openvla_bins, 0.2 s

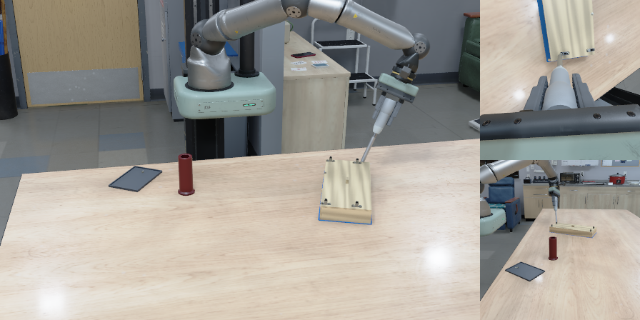R 416 -121 1811, -38 90 20, -91 -40 5, 35. Base. Camera 771, 0 -92 -39

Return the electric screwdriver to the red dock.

125 124 125 132 132 119 59 128 128 128
